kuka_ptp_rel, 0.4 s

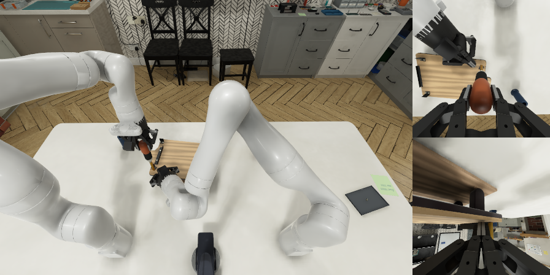R joints 56 53 -40 119 -60 -72 -147, 312 190 870, 68 46 -57, -56 83 1, 0. L joints 7 2 -13 113 0 66 161, 336 228 1027, -1 0 -100, 2 100 0, 34. Camera -84 -1 1581, 63 -1 -77, -1 -100 0

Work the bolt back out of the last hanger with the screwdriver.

R: GRIP(1.1)
L: PTP_REL {A1 0.32, A2 -0.09, A3 0.38, A4 0.25, A5 0.05, A6 -0.26, A7 -17.65}
L: GRIP(24.6)
